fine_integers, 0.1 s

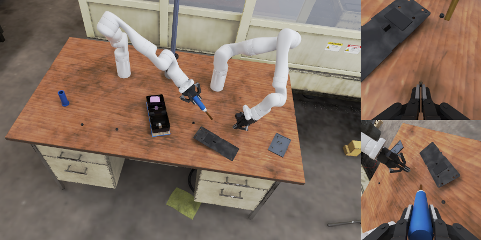R 413 199 987, -1 58 -81, 57 -67 -48, 30. L 422 465 810, 0 -49 -87, -95 -27 15, 2. Camera 1488 197 2151, -62 -4 -79, -14 99 5
41316,19888,98728,-24185,-7576,-2367,2968,42199,46549,81019,21788,-15877,4113,189

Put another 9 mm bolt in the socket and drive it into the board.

41846,22332,97141,-23479,-8506,-2887,1986,41941,41672,80845,19823,-17368,5327,0
